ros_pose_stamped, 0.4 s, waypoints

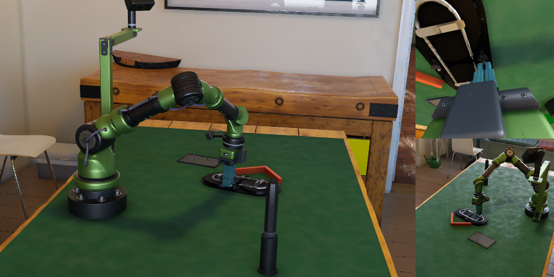R 360 216 785, -9 3 -100, -31 -95 0, 6. Camera 495 -1532 1449, -11 95 -29, 99 12 3
pose: {position: {x: 0.3604, y: 0.2163, z: 0.7855}, orientation: {x: -0.986, y: 0.157, z: 0.046, w: 0.008}}
gripper: {position: 0.0060}

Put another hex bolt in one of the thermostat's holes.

pose: {position: {x: 0.3603, y: 0.2164, z: 0.7856}, orientation: {x: -0.986, y: 0.157, z: 0.047, w: 0.009}}
gripper: {position: 0.0210}
